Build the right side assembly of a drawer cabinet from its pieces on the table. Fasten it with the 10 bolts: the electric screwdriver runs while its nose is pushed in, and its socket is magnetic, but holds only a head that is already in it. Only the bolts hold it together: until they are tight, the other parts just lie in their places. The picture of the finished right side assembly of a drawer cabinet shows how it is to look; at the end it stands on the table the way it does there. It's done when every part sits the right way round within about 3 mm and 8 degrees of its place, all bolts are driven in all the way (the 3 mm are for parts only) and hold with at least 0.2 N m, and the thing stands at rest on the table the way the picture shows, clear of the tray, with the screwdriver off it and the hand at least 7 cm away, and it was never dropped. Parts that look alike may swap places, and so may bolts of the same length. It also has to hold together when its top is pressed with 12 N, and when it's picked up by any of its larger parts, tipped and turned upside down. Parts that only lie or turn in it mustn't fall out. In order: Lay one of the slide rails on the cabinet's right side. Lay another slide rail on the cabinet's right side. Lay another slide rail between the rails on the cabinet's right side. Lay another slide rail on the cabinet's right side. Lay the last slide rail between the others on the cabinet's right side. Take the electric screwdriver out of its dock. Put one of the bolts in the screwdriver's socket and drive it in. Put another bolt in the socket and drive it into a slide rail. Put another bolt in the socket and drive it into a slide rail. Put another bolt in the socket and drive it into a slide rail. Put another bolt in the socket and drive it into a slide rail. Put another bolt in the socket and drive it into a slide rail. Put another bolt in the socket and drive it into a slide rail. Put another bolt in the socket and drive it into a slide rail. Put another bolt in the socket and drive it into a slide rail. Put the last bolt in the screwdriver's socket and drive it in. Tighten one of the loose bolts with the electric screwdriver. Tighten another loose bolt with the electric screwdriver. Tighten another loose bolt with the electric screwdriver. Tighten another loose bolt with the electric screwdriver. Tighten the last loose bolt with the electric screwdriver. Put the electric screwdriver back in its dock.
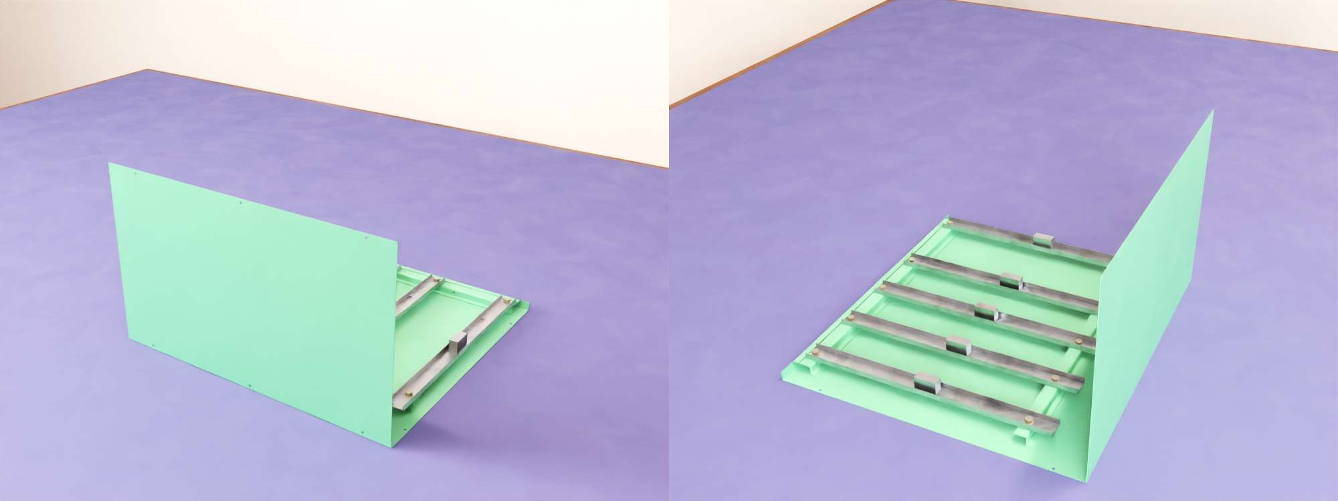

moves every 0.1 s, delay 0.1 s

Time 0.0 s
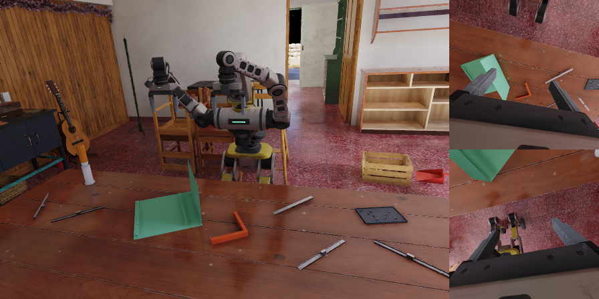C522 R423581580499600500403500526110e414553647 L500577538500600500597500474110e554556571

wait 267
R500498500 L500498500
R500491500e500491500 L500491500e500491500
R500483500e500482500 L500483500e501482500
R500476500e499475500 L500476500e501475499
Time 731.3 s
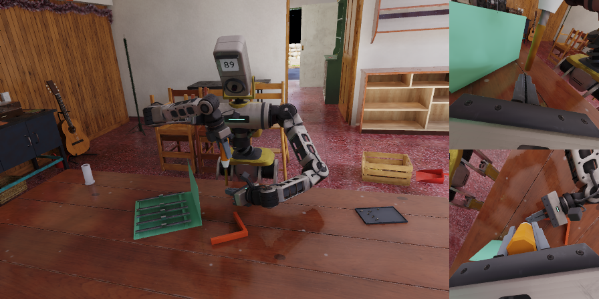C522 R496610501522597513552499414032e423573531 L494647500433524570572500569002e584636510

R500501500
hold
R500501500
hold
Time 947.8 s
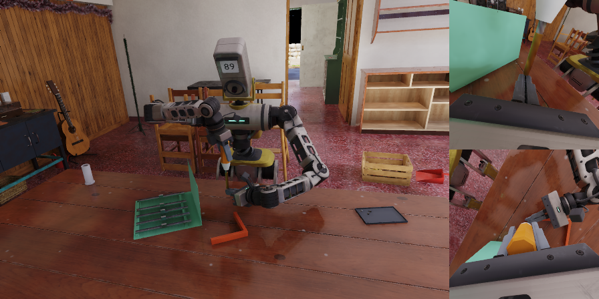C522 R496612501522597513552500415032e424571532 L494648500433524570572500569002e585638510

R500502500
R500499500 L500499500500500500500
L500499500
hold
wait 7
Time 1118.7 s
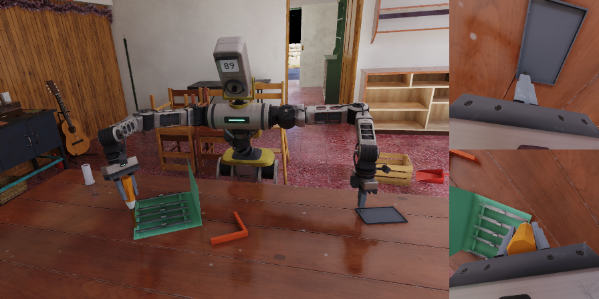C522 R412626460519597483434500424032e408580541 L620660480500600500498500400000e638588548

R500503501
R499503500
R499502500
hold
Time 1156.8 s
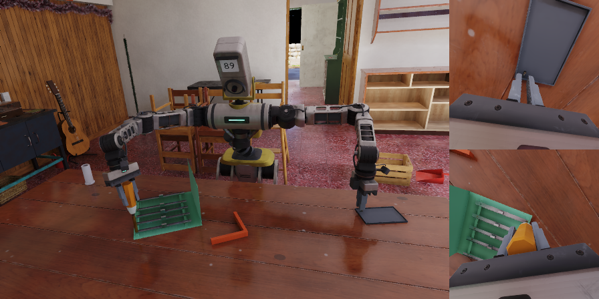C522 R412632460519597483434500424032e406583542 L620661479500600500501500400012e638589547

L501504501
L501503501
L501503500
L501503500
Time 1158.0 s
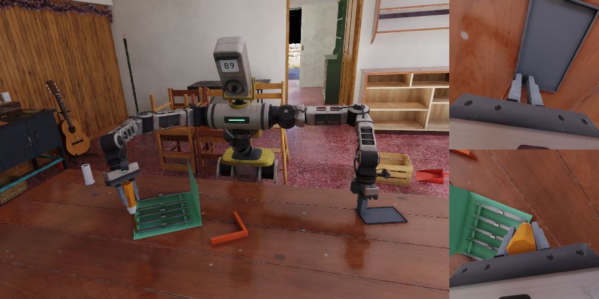C522 R412632460520596482434500424032e406583542 L621665479500600500501500400012e637589546

L500500500
hold
hold
hold
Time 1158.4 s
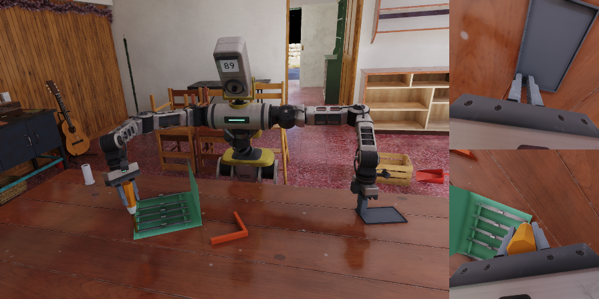C522 R412632460519597483434500424032e406583542 L621665479500600500501500400012e637589546

hold
hold
hold
L500500500500500500495
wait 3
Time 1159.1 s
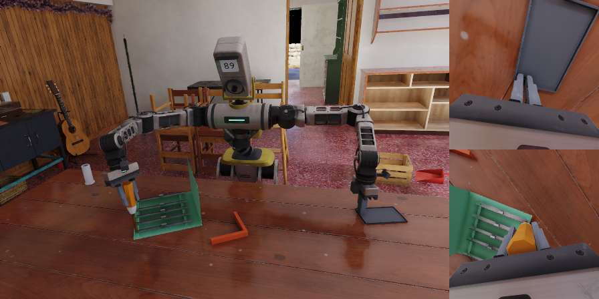C522 R412632460520597483434500424032e406583542 L621665479500600500501500400006e637589546

L501500500
L504499500500500500497
L506499499
L507499499
L506500499
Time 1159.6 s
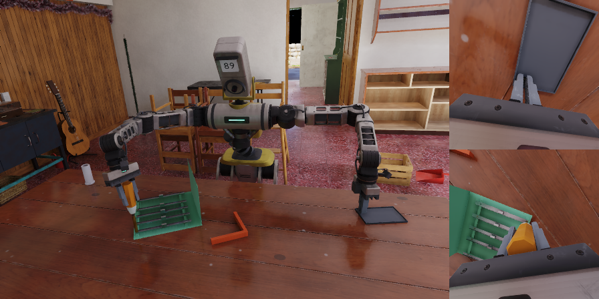C522 R412632460519597483434500424032e406583542 L622665479500600500501500400006e637589546

L504500500
L502501500500500500506
hold
hold
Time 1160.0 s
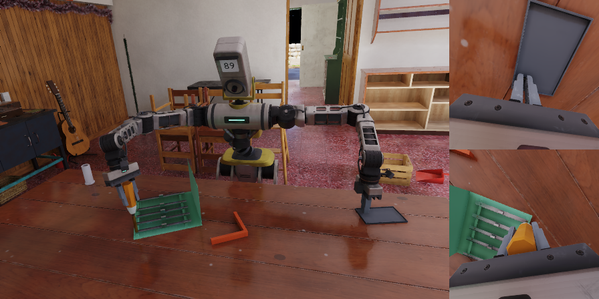C522 R412632460520597483434500424032e406583542 L624665479500600500501500400012e637589546

hold
L499499500
L499495500
L499492500
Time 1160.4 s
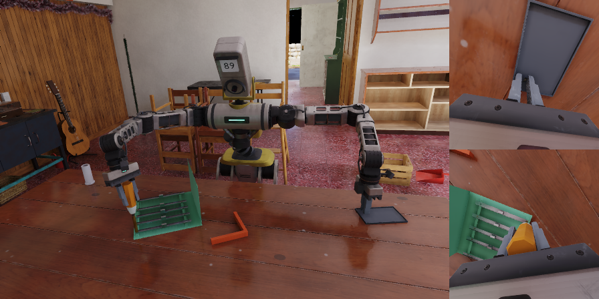C522 R412632460519597483434500424032e406583542 L624665479500600500501500400012e637589546

L496493500
L493497500500499500497
L494499500
L497500500
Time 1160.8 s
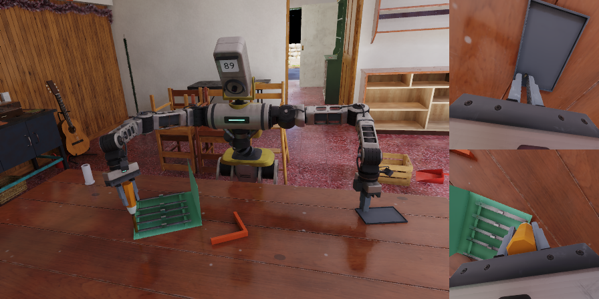C522 R412632460519597483434500424032e406583542 L622662479500600500502500400009e638589547

hold
hold
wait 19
L500501500
L500503499
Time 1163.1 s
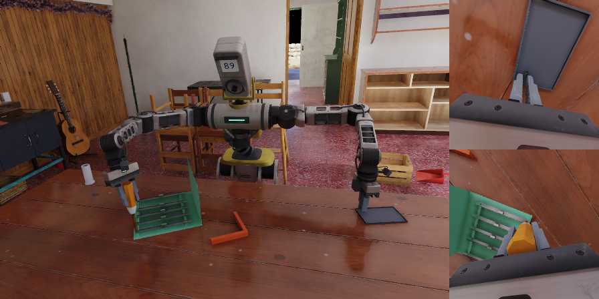C522 R412632460519597483434500424032e406583542 L621662479500600500502500400008e638589546

L500505499
L500504500
L500503500
L500503499
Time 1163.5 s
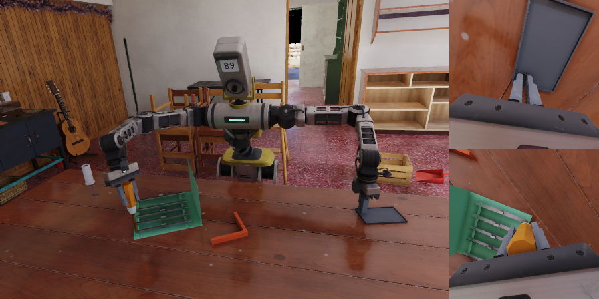C522 R412632460519597483434500424032e406583542 L621664478500600500502500400008e637590546

L500504499
L500504499
L500505499
L500500500
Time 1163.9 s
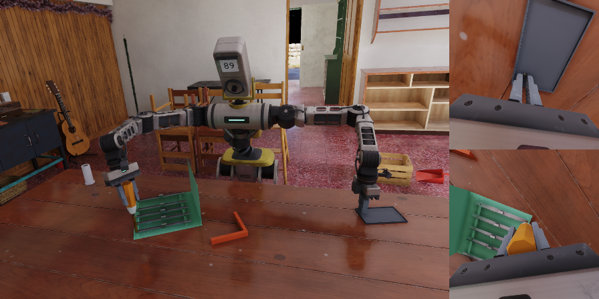C522 R412632460520596482434499424032e406583542 L621665478500600500502500400009e637590546

hold
hold
hold
hold
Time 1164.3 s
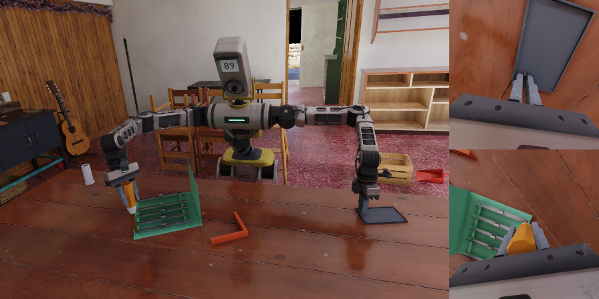C522 R412632460520596482434500424032e406583542 L621665478500600500502500400008e637590546

hold
hold
hold
hold
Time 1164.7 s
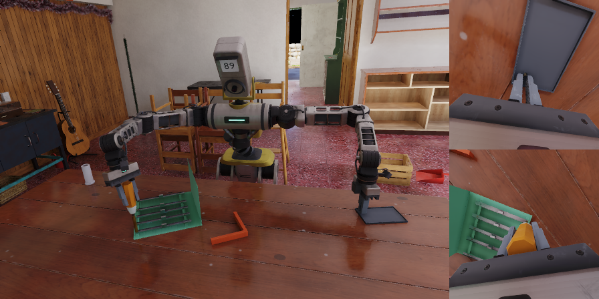C522 R412632460520596482434500424032e406583542 L621665478500600500502500400008e637590546

hold
hold
hold
hold
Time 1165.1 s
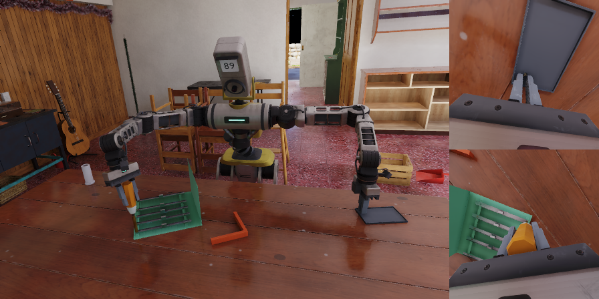C522 R412632460520596482434500424032e406583542 L621664478500600500502500400008e637590546

hold
hold
hold
hold
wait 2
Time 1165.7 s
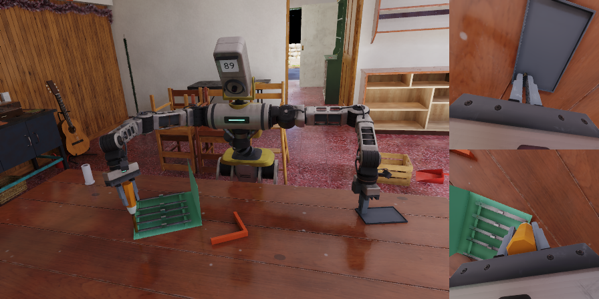C522 R412632460520597482434500424032e406583542 L621664478500600500502500400008e637590546

hold
hold
hold
hold
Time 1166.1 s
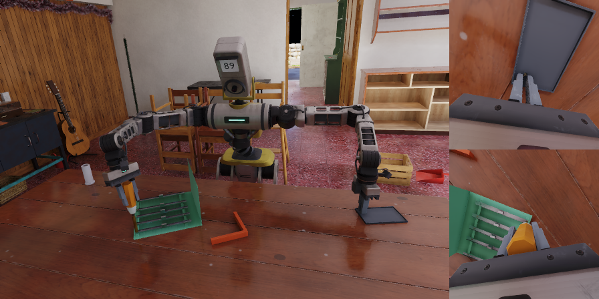C522 R412632460520597482434500424032e406583542 L621665478500600500502500400008e637590546

hold
hold
hold
hold
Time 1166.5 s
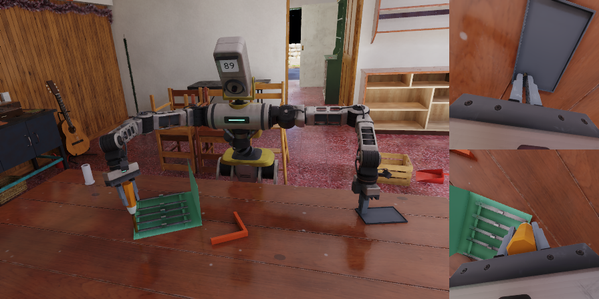C522 R412632460520597482434500424032e406583542 L621665478500600500502500400008e637590546

hold
hold
hold
hold
hold
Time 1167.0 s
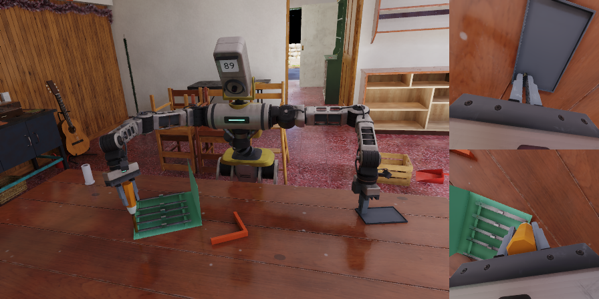C522 R412632460520597482434500424032e406583542 L621665478500600500502500400008e637590546

hold
hold
hold
hold
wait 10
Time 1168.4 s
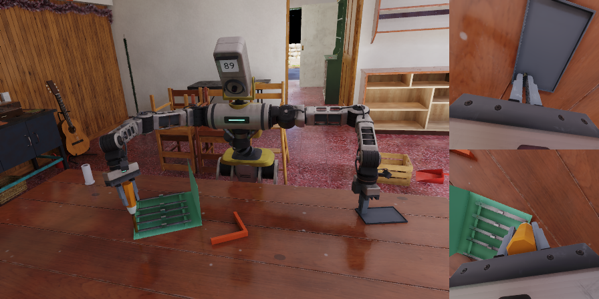C522 R412632460520597482434500424032e406583542 L621665478500600500502500400008e637590546

hold
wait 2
L500498500
L500494500
L500493500500508500500
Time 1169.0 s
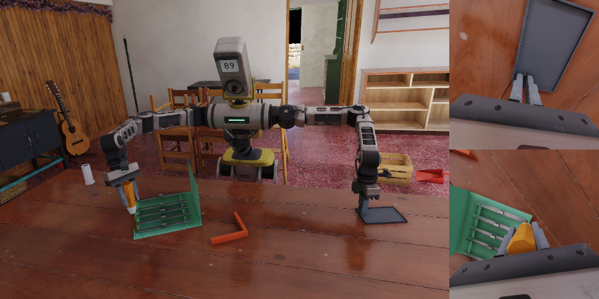C522 R412632460519597483434500424032e406583542 L621664478500600500502500400008e637590546

L500496502500522500500
L501499502500522500500
L501500501500511500500
hold
